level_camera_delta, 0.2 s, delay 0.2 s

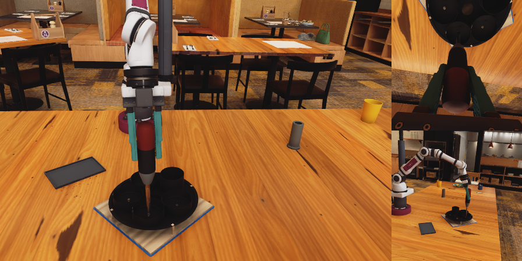R -88 319 535, 8 95 -31, 97 -1 24, 37. Camera 519, 2 44 90, 100 -4 0

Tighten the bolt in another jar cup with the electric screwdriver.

R500505500500500500490
